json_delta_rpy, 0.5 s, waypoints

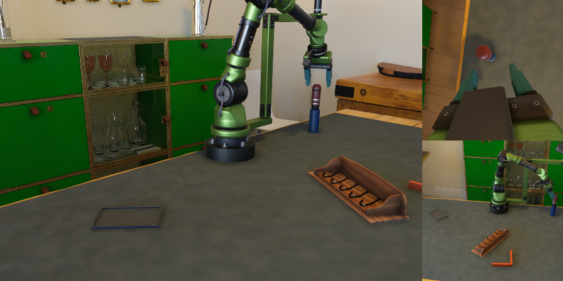R 61 416 212, -14 39 -91, 94 35 0, 68. Camera 920 -933 443, -71 65 -29, 68 74 0

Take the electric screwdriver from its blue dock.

{"arm": {"position": {"x": -26.2, "y": 24.9, "z": -48.7}, "rotation": {"roll": -2.0, "pitch": -0.9, "yaw": 0.9}}}
